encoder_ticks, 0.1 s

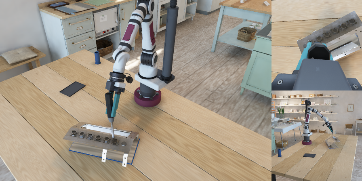R joints -17 6 122 2 23 10, 410 132 232, 50 20 -84, -3 -97 -25, 28. Camera 838 678 850, -59 -55 -59, -68 73 0
1860,2117,3434,2066,2312,2159,28

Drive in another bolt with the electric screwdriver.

1862,2117,3431,2063,2317,2157,0
